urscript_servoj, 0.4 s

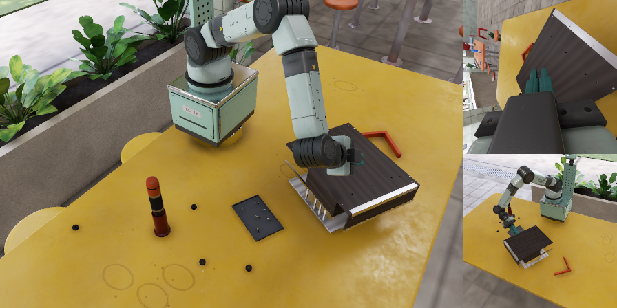R joints 17 52 -15 90 -109 -76 93, 546 -104 231, 29 77 -56, 39 -63 -67, 6. Camera 673 -879 911, -42 60 -68, 82 57 0
servoj([0.3010, 0.9020, -0.2586, 1.5693, -1.9026, -1.3260, 1.6307])
rq_move(238)

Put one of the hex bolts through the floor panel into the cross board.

servoj([0.3516, 0.9434, -0.1759, 1.4671, -1.8710, -1.4177, 1.4083])
rq_move(255)
